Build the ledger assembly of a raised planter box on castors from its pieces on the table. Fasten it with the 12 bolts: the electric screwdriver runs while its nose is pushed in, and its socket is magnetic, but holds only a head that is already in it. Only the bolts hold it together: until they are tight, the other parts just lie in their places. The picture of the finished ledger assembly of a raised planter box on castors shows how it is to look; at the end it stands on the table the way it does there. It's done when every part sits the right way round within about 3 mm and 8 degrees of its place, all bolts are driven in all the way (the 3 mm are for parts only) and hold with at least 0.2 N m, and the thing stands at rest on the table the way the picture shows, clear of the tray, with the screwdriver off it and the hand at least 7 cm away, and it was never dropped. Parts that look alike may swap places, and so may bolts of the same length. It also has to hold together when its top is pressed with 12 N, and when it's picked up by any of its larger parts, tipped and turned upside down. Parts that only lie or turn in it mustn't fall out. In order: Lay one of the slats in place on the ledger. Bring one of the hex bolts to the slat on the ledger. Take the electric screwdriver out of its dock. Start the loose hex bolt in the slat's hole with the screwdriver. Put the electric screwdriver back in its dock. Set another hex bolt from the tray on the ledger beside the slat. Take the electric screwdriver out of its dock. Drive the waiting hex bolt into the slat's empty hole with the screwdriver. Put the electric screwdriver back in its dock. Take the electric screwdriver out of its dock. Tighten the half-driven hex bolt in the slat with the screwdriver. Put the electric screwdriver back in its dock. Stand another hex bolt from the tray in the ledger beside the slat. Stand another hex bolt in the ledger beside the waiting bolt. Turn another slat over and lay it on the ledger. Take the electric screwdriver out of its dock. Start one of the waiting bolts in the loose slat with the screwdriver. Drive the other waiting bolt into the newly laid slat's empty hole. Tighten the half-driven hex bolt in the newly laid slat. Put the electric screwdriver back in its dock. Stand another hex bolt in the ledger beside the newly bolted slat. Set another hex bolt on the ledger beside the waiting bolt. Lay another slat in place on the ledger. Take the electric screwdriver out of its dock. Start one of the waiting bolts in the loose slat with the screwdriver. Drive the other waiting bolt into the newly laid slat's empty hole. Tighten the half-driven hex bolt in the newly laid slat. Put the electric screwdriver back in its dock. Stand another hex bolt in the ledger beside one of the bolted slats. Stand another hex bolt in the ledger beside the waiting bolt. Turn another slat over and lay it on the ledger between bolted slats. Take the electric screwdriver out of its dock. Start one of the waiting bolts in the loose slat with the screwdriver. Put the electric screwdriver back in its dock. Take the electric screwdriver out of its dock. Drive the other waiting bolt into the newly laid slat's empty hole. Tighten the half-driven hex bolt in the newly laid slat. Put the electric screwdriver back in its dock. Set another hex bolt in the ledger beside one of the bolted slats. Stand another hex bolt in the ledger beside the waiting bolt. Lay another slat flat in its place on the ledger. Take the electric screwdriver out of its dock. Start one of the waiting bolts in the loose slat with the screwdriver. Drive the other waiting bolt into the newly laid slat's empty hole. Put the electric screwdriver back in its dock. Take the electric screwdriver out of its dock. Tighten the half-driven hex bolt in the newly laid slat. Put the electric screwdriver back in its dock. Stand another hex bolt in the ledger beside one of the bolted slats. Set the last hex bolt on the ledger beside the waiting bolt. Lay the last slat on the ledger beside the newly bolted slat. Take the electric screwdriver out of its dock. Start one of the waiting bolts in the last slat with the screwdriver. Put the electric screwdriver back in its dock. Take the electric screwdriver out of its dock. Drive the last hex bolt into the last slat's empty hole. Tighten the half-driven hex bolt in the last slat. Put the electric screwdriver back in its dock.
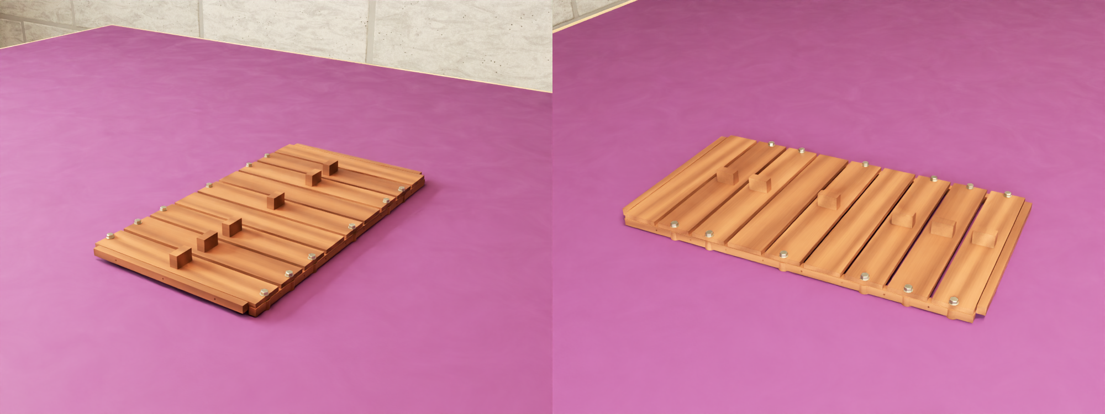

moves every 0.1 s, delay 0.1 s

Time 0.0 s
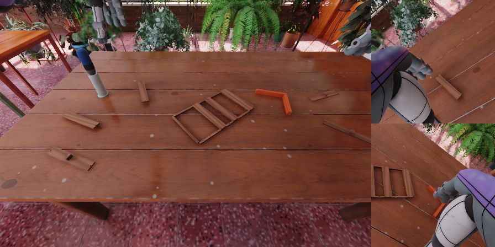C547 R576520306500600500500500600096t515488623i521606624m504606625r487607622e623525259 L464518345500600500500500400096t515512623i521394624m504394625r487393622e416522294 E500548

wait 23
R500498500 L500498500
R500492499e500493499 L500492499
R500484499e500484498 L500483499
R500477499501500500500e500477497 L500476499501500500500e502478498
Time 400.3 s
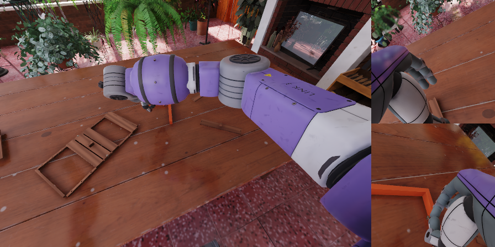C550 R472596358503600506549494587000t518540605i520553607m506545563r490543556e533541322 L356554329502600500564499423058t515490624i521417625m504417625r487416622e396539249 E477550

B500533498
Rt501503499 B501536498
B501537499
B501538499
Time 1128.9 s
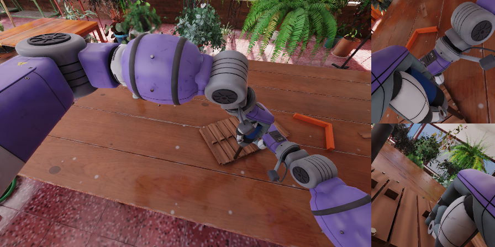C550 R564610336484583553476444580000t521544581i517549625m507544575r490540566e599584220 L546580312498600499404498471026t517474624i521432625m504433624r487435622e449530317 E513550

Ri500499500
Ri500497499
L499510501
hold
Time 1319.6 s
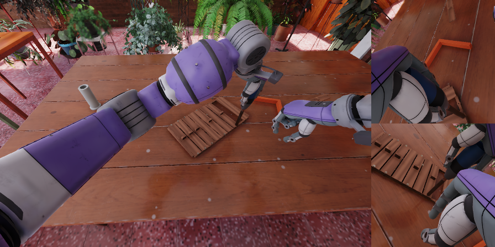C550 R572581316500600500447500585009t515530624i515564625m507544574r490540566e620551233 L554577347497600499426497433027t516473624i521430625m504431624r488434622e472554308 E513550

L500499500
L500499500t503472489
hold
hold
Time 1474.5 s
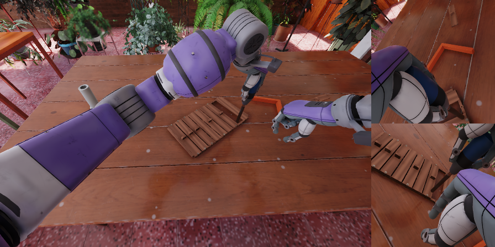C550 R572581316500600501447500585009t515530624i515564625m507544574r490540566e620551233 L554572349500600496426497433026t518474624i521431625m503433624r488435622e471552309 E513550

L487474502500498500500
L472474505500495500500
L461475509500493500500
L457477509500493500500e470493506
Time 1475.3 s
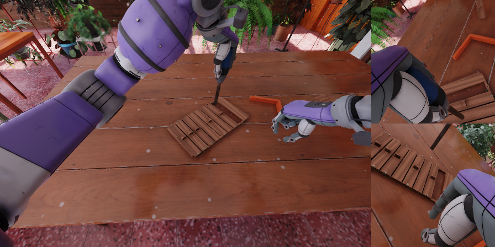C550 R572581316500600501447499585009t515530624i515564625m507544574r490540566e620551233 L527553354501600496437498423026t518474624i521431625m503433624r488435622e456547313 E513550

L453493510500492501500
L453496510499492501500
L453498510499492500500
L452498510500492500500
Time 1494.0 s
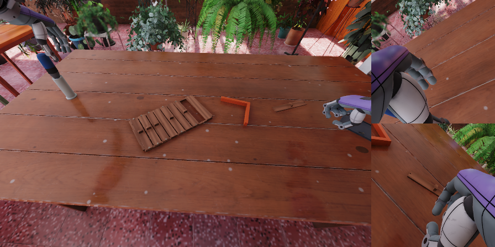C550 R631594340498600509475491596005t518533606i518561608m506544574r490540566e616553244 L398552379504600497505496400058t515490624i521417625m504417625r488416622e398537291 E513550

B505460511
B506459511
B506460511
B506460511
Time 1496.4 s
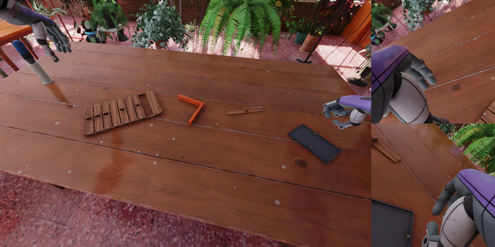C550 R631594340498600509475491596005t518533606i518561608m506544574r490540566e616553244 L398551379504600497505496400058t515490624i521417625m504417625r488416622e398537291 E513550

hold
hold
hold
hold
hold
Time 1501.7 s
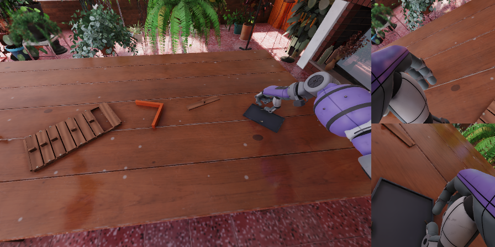C550 R589611374495600508443491582006t518532606i518562608m506544574r490540566e603560279 L358552339505600498535496407058t515490624i521417625m504417625r488416622e386537256 E495550

R499505500
R500506500
R500505500
R499504500
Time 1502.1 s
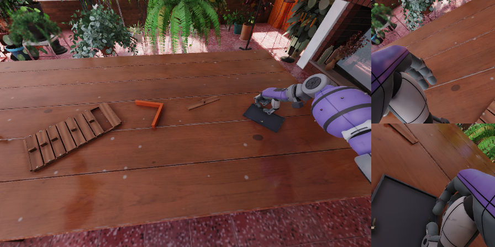C550 R589613374495600507442492581006t518532606i518562608m506544574r490540566e602561280 L358552339505600498535496407058t515490624i521417625m504417625r488416622e386537256 E495550

R500500500
hold
hold
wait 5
R500500498501499500500i500500501
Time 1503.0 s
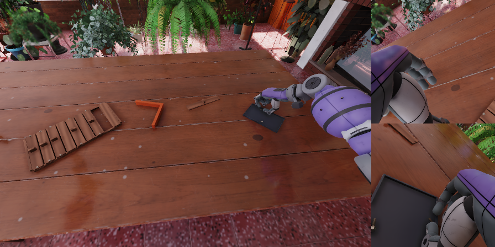C550 R589613374495600507442492581006t518532606i518562608m506544574r490540566e602561280 L358552339505600498535496407058t515490624i521417625m504417625r488416622e386537256 E495550

R499502498t500501500i500499500
R500504499t500503499i500497499m500500498r500500498
R500504500t500505498i501495498m500500497r500500497
Rm500500497r500500497
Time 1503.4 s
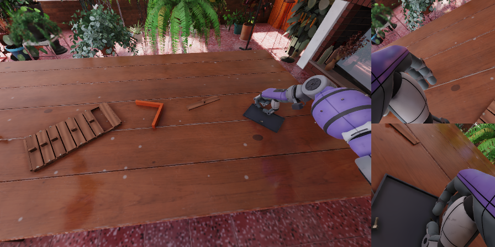C550 R589613373495600508442491581003t518534606i518561607m506544573r490540565e602561279 L358552339505600498535496407058t515490624i521417625m504417625r488416622e386537256 E495550

Rt500503499m500500497r500500497
Rm500500497r500500497
Rt500502500i500498500m500500497r500500497
R500501500m500500497r500500497
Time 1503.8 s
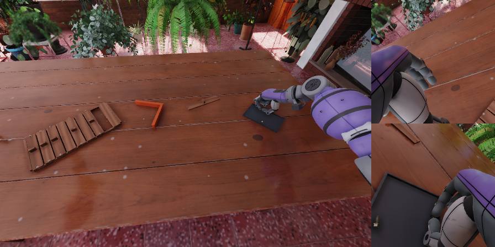C550 R589614373495600508442491581000t518538604i519557606m506544569r490540561e602561279 L358552339505600498535496407058t515490624i521417625m504417625r488416622e386537256 E495550

Rt500502500i500498500m500500497r500501497
Ri500498500m500500497
Rt500502500i500498500m500500497r500501498
Rt500502500i500498500r500501498
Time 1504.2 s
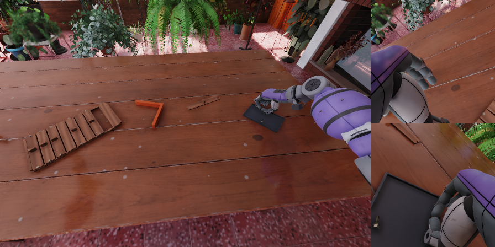C550 R589614373495600508442491581000t518539604i519555606m506544565r490541558e602561279 L358552339505600498535496407058t515490624i521417625m504417625r488416622e386537256 E495550

R500500499m500501499r500501499
Rt500502500i500498500
R500499500
R500498501i500498499r500500501
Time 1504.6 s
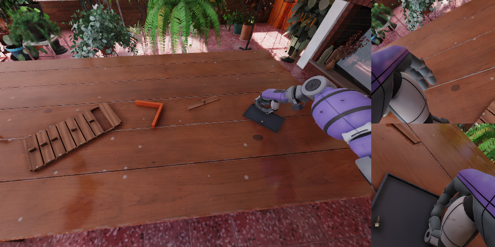C550 R589614373495600508442491581000t518541605i519554607m506544564r490542556e602561279 L358552339505600498535496407058t515490624i521417625m504417625r488416622e386537256 E495550

R500497501t500503499i500497499
Rr500501500
R501498500m500500499
R501497500i501496498r500501499
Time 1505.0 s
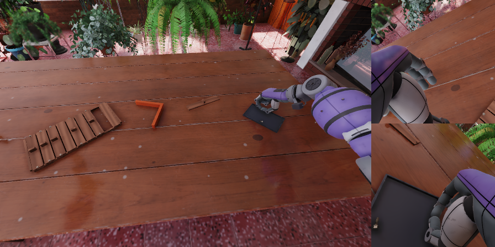C550 R589613373495600508442491581000t518541605i519554607m506545564r490543557e602561279 L358552339505600498535496407058t515490624i521417625m504417625r488416622e386537256 E495550

R501495500
R500493500
R500492500
R500492500m500501500
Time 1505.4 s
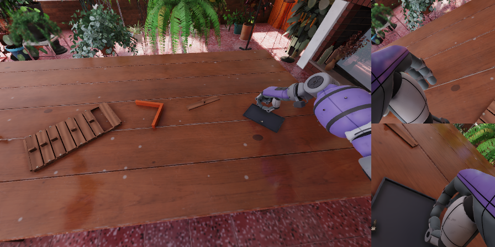C550 R589611373495600508442491581000t518541605i519554607m506544563r490543556e603561279 L358552339505600498535496407058t515490624i521417625m504417625r488416622e386537256 E495550

R500492500
R500494501
hold
hold
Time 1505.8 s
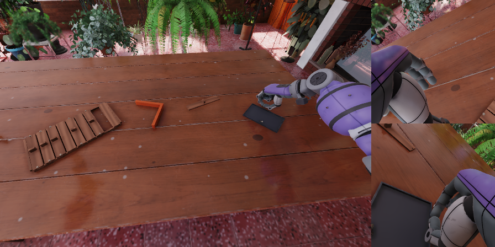C550 R589608373495600508442491581000t518541605i519554607m506545563r490543556e604559279 L358552339505600498535496407058t515490624i521417625m504417625r488416622e386537256 E495550

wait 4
R499498500500501500500
R496491502500502500500
R492486508500504500500
R481487520500509500500
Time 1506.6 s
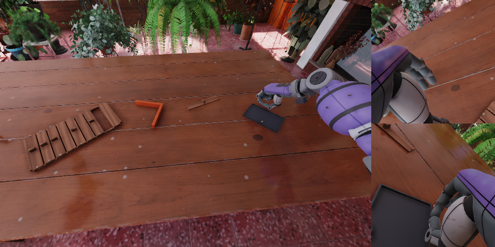C550 R589607373495600508442491581000t518541605i519554607m506545563r490543556e604559279 L358552339505600498535496407058t515490624i521417625m504417625r488416622e386537256 E495550

R471493529500513500500
R465495534500516500500t501503498
R465495535500517500500
R464495536500517500500
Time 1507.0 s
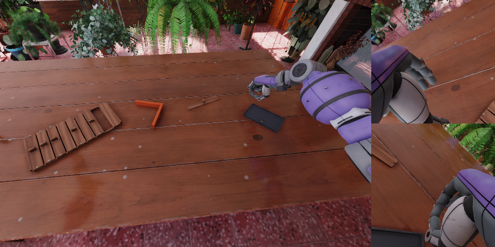C550 R580603382496600508455491589000t518541605i519554607m506545563r490543556e597558286 L358552339505600498535496407058t515490624i521417625m504417625r488416622e386537256 E495550

R465495534500517500500
R464495530500517499500
R464496525500518499500
R462497521500519499500
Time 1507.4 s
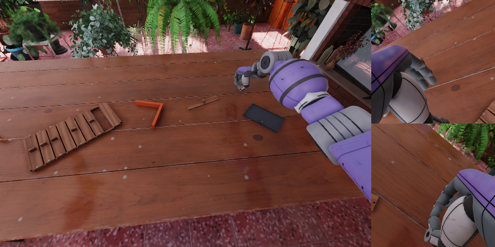C550 R563601398498600508481492598000t518541605i519554607m506545563r490543556e581555298 L358552339505600498535496407058t515490624i521417625m504417625r488416622e386537256 E495550

R463499516500519500500
R461498508500519500500
R461496500500519499500
R462494491500519499500
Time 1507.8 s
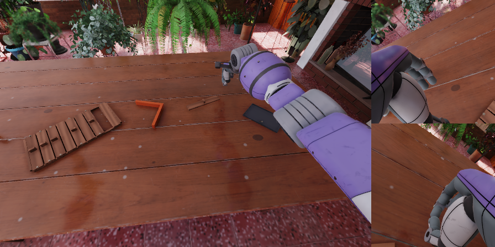C550 R546600405499600507509493599000t518541605i519553607m506545563r490543556e564551305 L358552339505600498535496407058t515490624i521417625m504417625r488416622e386537255 E495550

R463494483500518500500
R464495476500518500500e488508498
R466496471499518500500
R467496466499517500500
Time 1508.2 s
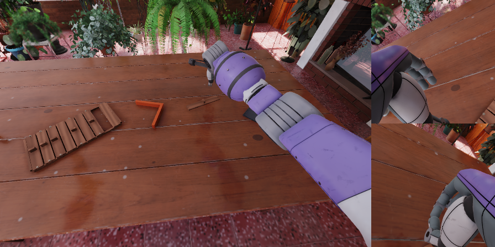C550 R533597400501600507532493594000t518541605i519553607m506545563r490543556e556554304 L358552339505600498535496407058t515490624i521417625m504417625r488416622e386537256 E495550

R467497461499517500500
R469497460499516499500
R469497461498516499500
R470497462498516500500
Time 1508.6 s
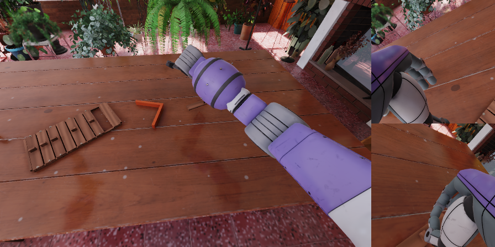C550 R517595383503600507557492582000t518541605i519553607m506545563r490543556e550559302 L358552339505600498535496407058t515490624i521417625m504417625r488416622e386537256 E495550

R474499465498514500500
R480500473498511500500
R485500481499508500500
R493500490
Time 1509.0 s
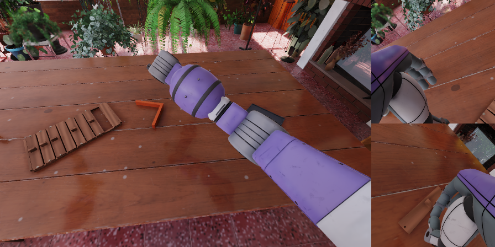C550 R507594370504600505572493570000t518541605i519553607m506545563r490543556e541562300 L358552339505600498535496407058t515490624i521417625m504417625r488416622e386537256 E495550

hold
hold
R500500500499500500500
hold
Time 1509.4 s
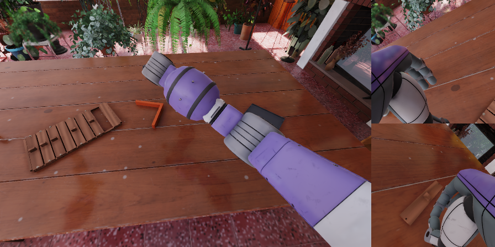C550 R504594366504600505575493566000t518541605i519553607m506545563r490543556e540563299 L358552339505600498535496407058t515490624i521417625m504417625r488416622e386537256 E495550

hold
B500501500
B500503500
B500506500
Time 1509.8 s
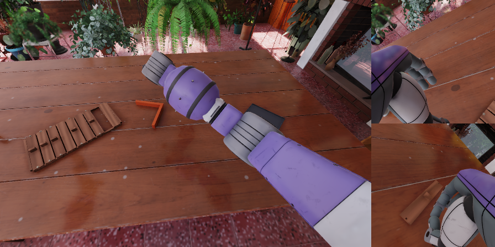C550 R504594366504600504575494566000t518541605i519553607m506545563r490543556e539562299 L358552339505600498535496407058t515490624i521417625m504417625r488416622e386537256 E495550

B500509500
B500513500
B500515500
B500518500
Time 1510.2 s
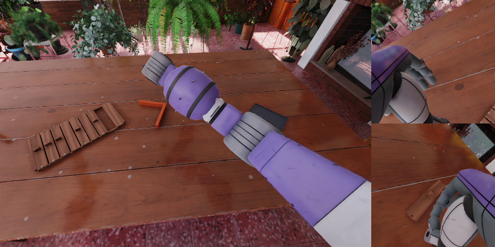C550 R504594366504600504575494566000t518541605i519553607m506545563r490543556e540562299 L358552339505600498535496407058t515490624i521417625m504417625r488416622e387537256 E495550

B500521500
B500523501
B499526501
B499528500
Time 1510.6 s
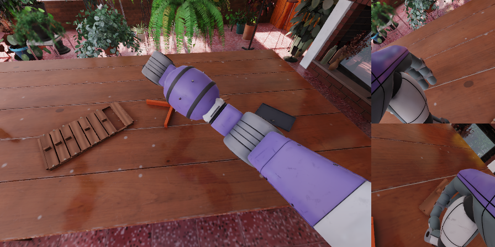C550 R504594366504600504575494566000t518541605i519553607m506545563r490543556e539562299 L358552339505600498536496407058t515490624i521417625m504417625r488416622e386537255 E495550

B500530500
B500531500
B500534501
B500535500
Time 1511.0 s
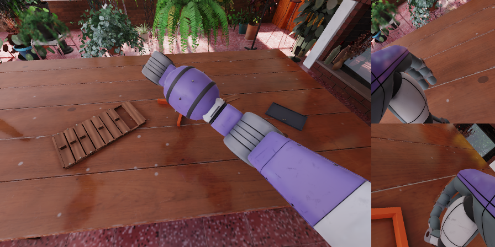C550 R504594366504600504575494566000t518541605i519553607m506545563r490543556e541562299 L358552339505600498535496407058t515490624i521417625m504417625r488416622e388537256 E495550

B500537500
B499538500
B499538501
B499539501
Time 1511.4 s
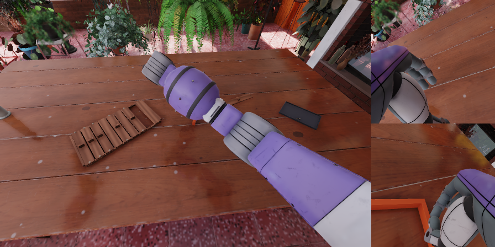C550 R504594366504600504575494566000t518541605i519553607m506545563r490543556e542562299 L358552339505600498535496407058t515490624i521417625m504417625r488416622e388537256 E495550

B500540501
B500540500
B500539500
B500539500
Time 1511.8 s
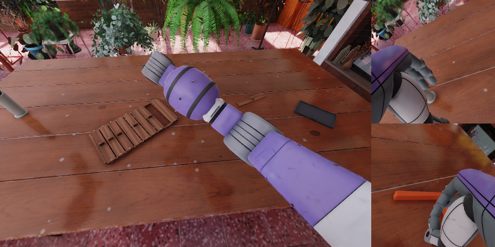C550 R504594366504600504575494566000t518541605i519553607m506545563r490543556e542562299 L358552339505600498535496407058t515490624i521417625m504417625r488416622e388537256 E495550

B499539501
B499539501
B500539501
B500537500
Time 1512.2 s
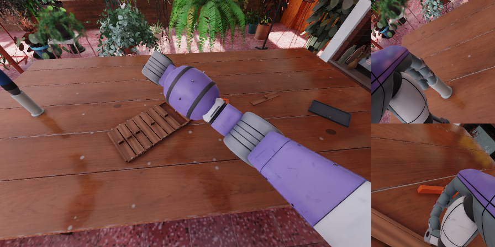C550 R504594366504600504575494566000t518541605i519553607m506545563r490543556e542562299 L358552339505600498535496407058t515490624i521417625m504417625r488416622e388537256 E495550

B500535500
B500534500
B499532500
B499531500
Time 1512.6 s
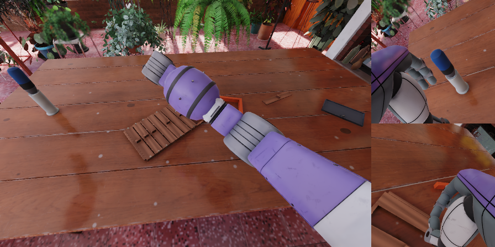C550 R504594366504600504575494566000t518541605i519553607m506545563r490543556e539562299 L358552339505600498535496407058t515490624i521417625m504417625r488416622e386537256 E495550

B500529501
B500527501
B500525500
B500521500
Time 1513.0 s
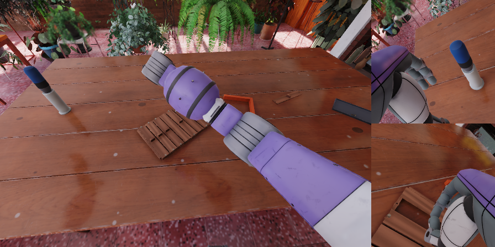C550 R505594366505600504575494566000t518541605i519553607m506545563r490543556e541562299 L358552339505600498535496407058t515490624i521417625m504417625r488416622e387537256 E495550

B500519500
B500516500
B500514500
B500511500
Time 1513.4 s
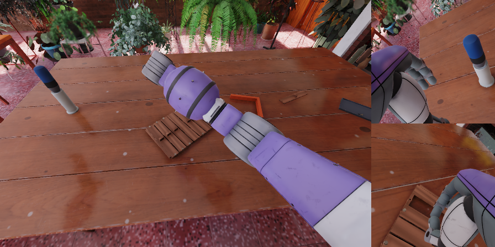C550 R504594366504600504575494566000t518541605i519553607m506545563r490543556e540562299 L358552339505600498535496407058t515490624i521417625m504417625r488416622e387537256 E495550

B500508500
B500505500
hold
hold
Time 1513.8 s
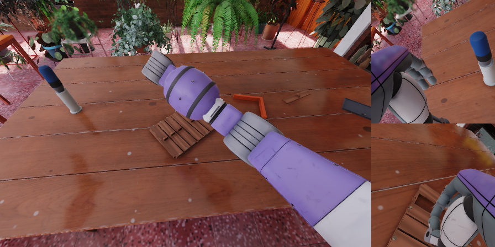C550 R504594366505600504575494566000t518541605i519553607m506545563r490543556e540562299 L358552339505600498535496407058t515490624i521417625m504417625r488416622e386537256 E495550

hold
Rt500503499
hold
hold
hold
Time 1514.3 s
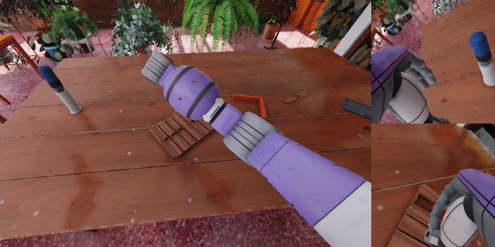C550 R504594366504600504575494566000t518541605i519553607m506545563r490543556e539562299 L358552339505600498535496407058t515490624i521417625m504417625r488416622e386537256 E495550

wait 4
R500499500
R499496500
R498502501
R497521502
R498534503
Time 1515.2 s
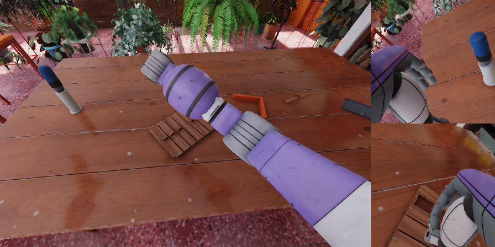C550 R504594367504600504575494566000t518541605i519553607m506545563r490543556e539562299 L358552339505600498535496407058t515490624i521417625m504417625r488416622e386537256 E495550

R498531503e498504498
R498519502
R500509501
hold
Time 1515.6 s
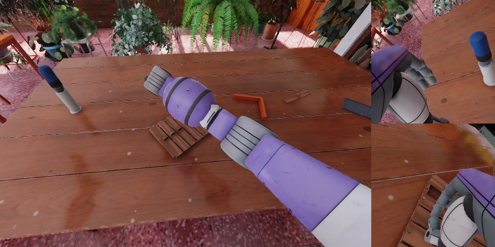C550 R503605368505600504575494566000t518541605i519553607m506545563r490543556e538564298 L358552339505600498535496407058t515490624i521417625m504417625r488416622e386537256 E495550

hold
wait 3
R499502500
R499504500
R499506499
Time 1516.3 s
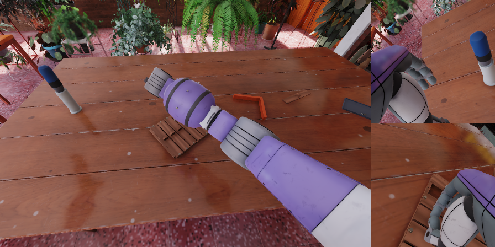C550 R503606368504600504575494566000t518541605i519553607m506545563r490543556e538564298 L358551339505600498535496407058t515490624i521417625m504417625r488416622e386537256 E495550

R499506500
R499505500
R500504500
R500505500e502497502
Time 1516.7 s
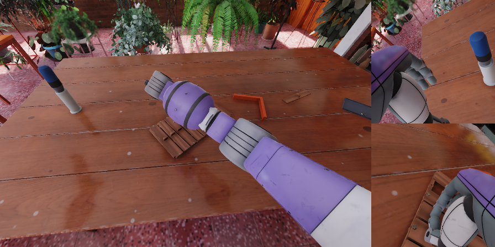C550 R503608368504600504575494566000t518541605i519553607m506545563r490543556e537565297 L358551339505600498535496407058t515490624i521417625m504417625r488416622e386537256 E495550

R500505500
Rt500501500i500499500
Rt500499500i500501500
Rt500498500i500502500
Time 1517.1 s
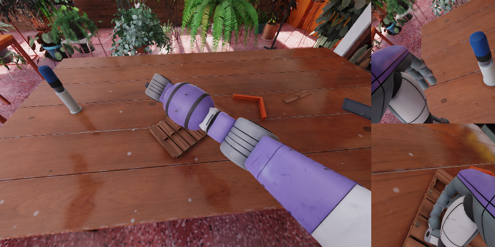C550 R503611368505600504575494566000t518541606i519553607m506545563r490543556e537565297 L358552339505600498535496407058t515490624i521417625m504417625r488416622e386537256 E495550

Rt500497500i500503500
Rm500499503r500499503
Rt500498500i500502500m500498507r500499505
Ri499501500m500498507r500499505
